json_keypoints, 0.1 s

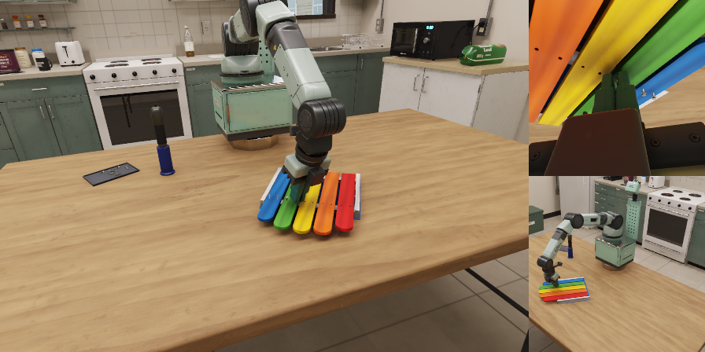R 540 -52 46, -35 -7 -94, 19 -98 0, 6. Camera 1168 -337 431, -86 28 -43, 32 95 -4
{"arm": {"points": [581.2, -44.2, 158.7, 537.3, -39.4, 46.3, 542.2, -65.0, 46.4]}}

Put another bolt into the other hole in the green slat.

{"arm": {"points": [581.4, -43.4, 155.8, 538.3, -41.5, 43.4, 542.0, -61.1, 43.4]}}
